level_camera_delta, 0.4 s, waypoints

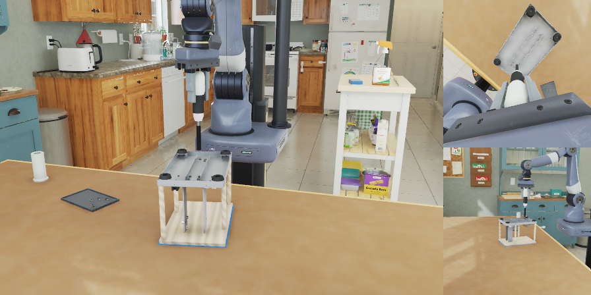R -60 163 1026, -1 100 1, -66 0 -75, 35. Base. Camera 484, 0 28 96, 100 0 0

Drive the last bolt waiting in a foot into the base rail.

R501507503500500500467 B500500500
